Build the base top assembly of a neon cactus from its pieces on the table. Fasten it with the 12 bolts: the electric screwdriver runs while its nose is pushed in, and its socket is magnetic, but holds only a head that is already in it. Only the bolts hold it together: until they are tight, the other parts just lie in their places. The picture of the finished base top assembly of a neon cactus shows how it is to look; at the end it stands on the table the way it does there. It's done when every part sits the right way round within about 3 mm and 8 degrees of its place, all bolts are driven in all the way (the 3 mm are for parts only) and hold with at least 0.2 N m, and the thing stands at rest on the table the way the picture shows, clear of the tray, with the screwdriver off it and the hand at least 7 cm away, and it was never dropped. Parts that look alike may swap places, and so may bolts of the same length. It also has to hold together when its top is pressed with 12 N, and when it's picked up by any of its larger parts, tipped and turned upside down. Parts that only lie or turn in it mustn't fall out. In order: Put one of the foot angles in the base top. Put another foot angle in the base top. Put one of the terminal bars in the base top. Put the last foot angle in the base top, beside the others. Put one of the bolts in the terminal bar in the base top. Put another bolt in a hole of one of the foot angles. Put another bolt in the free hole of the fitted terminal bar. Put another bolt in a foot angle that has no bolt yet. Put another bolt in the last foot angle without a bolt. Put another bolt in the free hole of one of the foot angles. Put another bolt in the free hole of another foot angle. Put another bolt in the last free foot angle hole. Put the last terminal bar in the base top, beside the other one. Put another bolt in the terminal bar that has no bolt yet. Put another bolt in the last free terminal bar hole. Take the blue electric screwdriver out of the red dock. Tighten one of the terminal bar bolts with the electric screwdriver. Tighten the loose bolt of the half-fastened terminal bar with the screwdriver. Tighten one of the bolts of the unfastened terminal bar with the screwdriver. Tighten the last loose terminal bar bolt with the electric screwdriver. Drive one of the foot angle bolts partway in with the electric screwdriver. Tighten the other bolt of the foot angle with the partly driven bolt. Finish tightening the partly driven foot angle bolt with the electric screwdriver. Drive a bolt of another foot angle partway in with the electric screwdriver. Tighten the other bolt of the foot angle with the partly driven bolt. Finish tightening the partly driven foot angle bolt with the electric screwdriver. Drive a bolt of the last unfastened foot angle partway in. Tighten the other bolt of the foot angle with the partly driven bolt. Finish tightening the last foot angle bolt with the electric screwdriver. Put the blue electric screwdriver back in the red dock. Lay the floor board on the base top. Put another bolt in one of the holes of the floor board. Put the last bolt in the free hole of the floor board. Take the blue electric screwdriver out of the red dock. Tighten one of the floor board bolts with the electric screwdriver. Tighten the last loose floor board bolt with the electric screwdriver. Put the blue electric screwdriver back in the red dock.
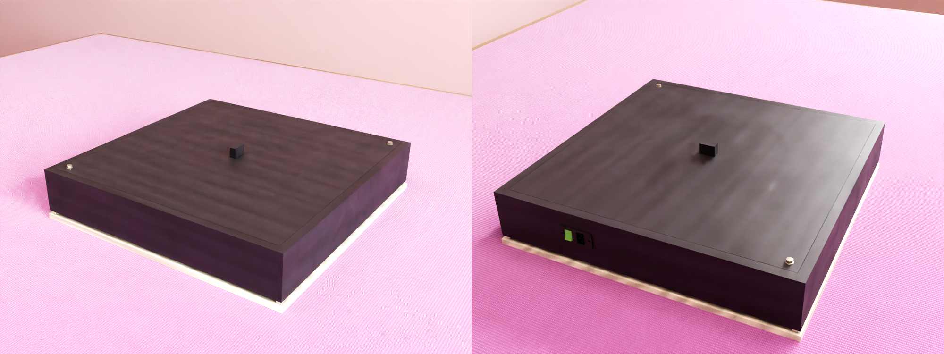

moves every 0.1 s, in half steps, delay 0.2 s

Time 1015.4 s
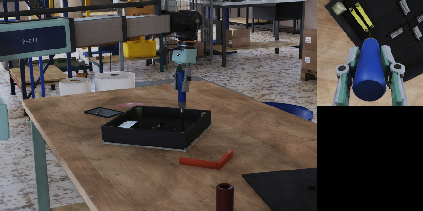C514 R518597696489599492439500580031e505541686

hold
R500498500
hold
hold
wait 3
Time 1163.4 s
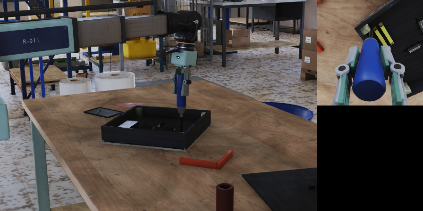C514 R516596676489599492439500580031e502540667

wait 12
R498498499
hold
R496498500
hold
R496498500
hold
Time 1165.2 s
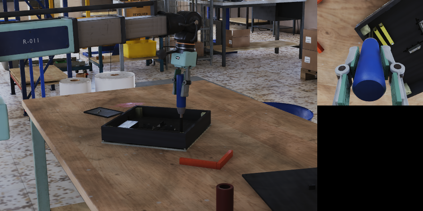C514 R516596675489599492439500580031e502540666

hold
hold
hold
hold
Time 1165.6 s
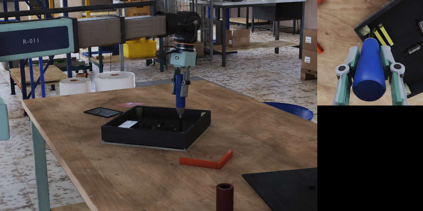C514 R516596675489599492439500580031e502540666

hold
hold
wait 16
R498498499
hold
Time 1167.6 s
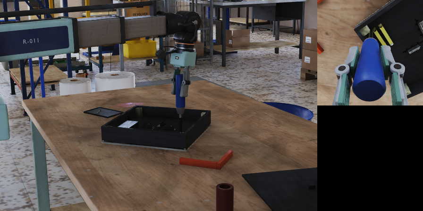C514 R516596675489599492439500580031e502540666

R496498500
hold
R496498500
R496498500
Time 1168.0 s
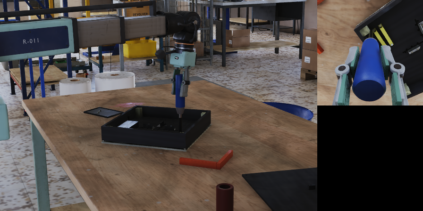C514 R515596675489599492439500580031e501540666

hold
hold
R500498500500500500500
hold
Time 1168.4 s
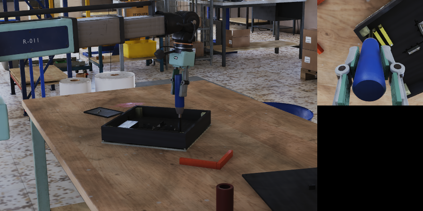C514 R515596675489599492439500580031e501540666

hold
hold
hold
hold
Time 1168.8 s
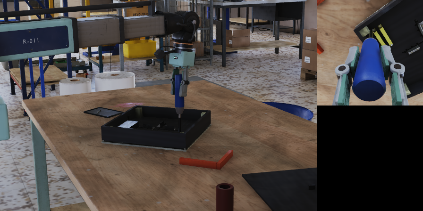C514 R515596675489599492439500580031e501540666

hold
hold
hold
hold
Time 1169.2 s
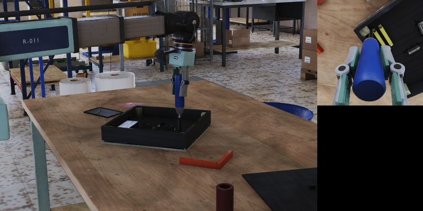C514 R515596675489599492439500580031e501540666

hold
hold
hold
hold
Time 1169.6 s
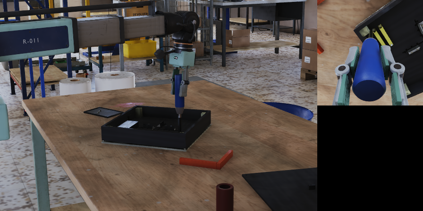C514 R515596675489599492439500580031e501540666

hold
hold
hold
hold
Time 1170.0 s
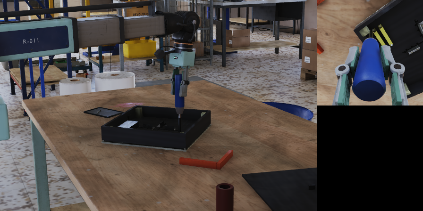C514 R515596675489599492439500580031e501540666

hold
hold
hold
hold
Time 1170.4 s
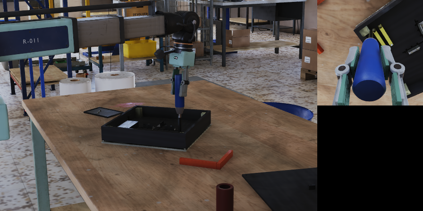C514 R515596675489599492439500580031e501540666

hold
hold
hold
hold
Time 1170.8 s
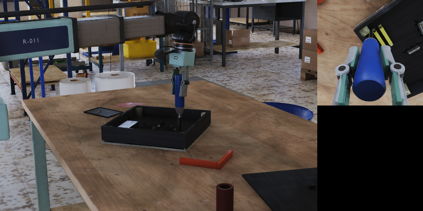C514 R515596675489599492439500580031e501540666

hold
hold
hold
hold
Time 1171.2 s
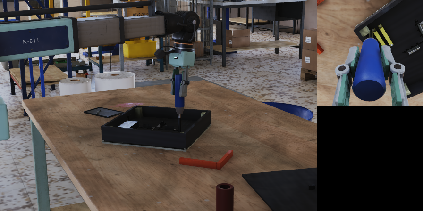C514 R515596675489599492439500580031e501540666

hold
hold
hold
hold
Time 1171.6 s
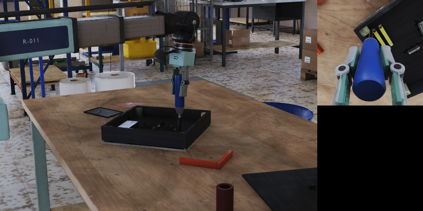C514 R515596675489599492439500580031e501540666

hold
hold
hold
hold
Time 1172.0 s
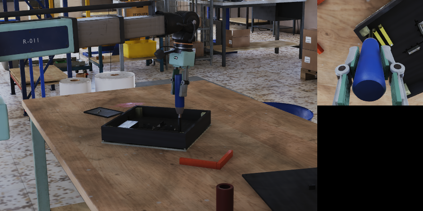C514 R515596675489599492439500580031e501540666

hold
hold
hold
hold
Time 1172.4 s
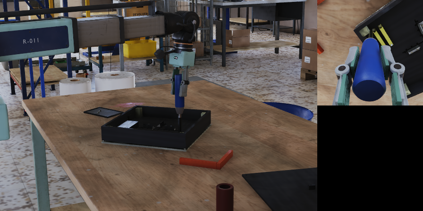C514 R515596675489599492439500580031e501540666

hold
hold
hold
hold
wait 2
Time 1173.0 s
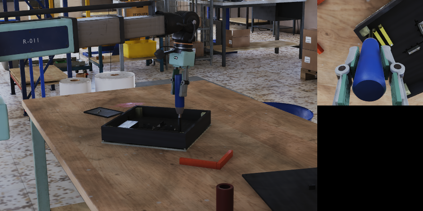C514 R515596675489599492439500580031e501540666

hold
hold
hold
hold
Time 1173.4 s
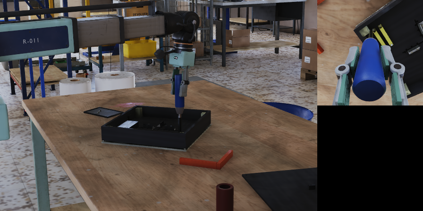C514 R515596675489599492439500580031e501540666

hold
hold
hold
hold
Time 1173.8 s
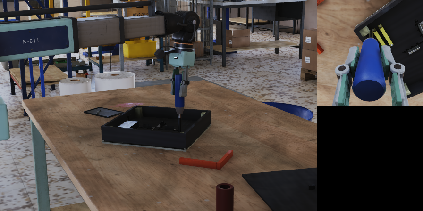C514 R515596675489599492439500580031e501540666

hold
hold
hold
hold
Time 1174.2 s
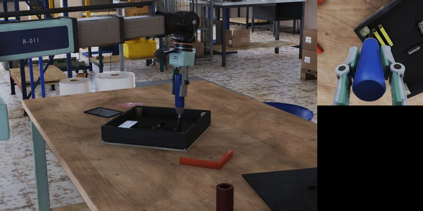C514 R515596675489599492439500580031e501540666

hold
hold
hold
hold
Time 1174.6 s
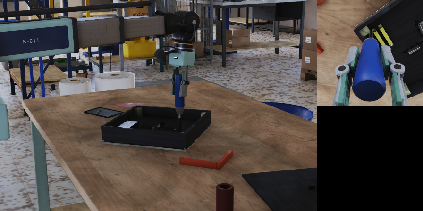C514 R515596675489599492439500580031e501540666

hold
hold
hold
hold
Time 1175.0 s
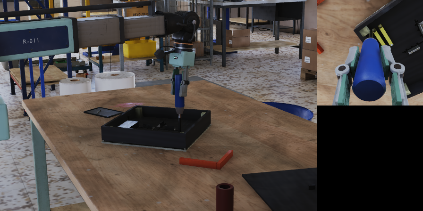C514 R515596675489599492439500580031e501540666

hold
hold
hold
hold
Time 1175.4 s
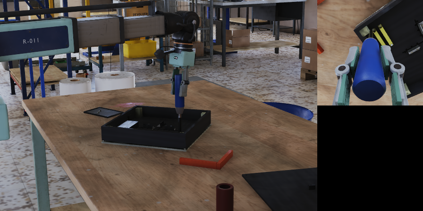C514 R515596675489599492439500580031e501540666

hold
hold
hold
hold
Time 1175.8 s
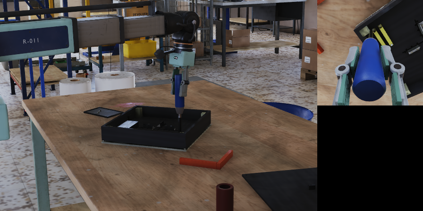C514 R515596675489599492439500580031e501540666

hold
hold
hold
hold
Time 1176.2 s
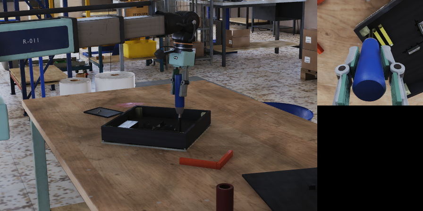C514 R515596675489599492439500580031e501540666

hold
hold
hold
hold
